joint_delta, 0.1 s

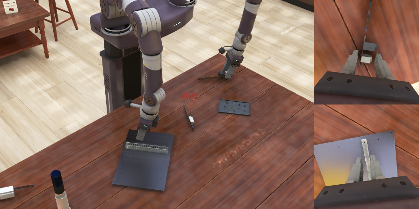R joints 16 58 30 86 -31 20 -25, 354 -313 96, -23 -12 -97, -63 78 6, 23. L joints 47 69 32 85 20 10 -10, 238 362 25, -13 -23 -96, -84 55 -1, 45. Torso joints 859. Base. Camera 1261 -1045 1218, -57 52 -64, 67 75 1

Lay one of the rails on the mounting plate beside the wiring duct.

R500500500500501500499500 L498501498500499501503473
